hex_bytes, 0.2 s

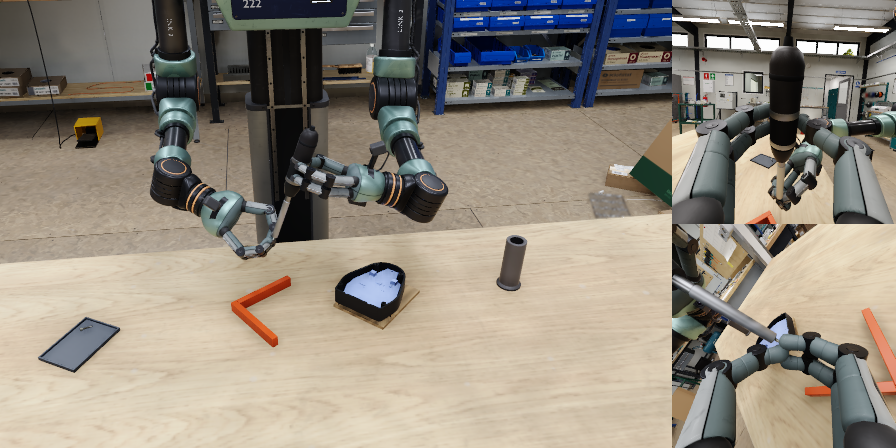R -111 591 899, 86 33 -40, -51 62 -60, 0, tips 0 -4 129, 12 4 130, -12 3 130. L -58 443 904, -94 -32 -14, -15 0 99, 24, tips 0 21 145, 12 -21 145, -12 -21 146. Base. Camera 720, 0 52 85, 100 0 0

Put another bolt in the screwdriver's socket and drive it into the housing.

7F57FF7F588170D80DFF08007E380E80081480F80081380A800800800800800800EC2800800800800800800800800800800800800
